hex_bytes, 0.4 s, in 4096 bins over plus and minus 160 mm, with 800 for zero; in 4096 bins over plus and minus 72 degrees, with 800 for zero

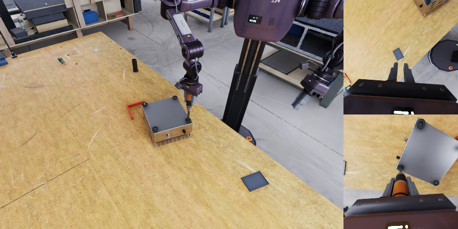R 93 715 826, 0 100 0, -75 0 66, 32. L 509 575 641, -39 91 -17, 20 26 94, 15. Base. Camera 1748, 0 70 71, 100 0 0

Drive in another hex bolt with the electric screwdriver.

80580280D800800800FF2800800800800800800DC2800800800
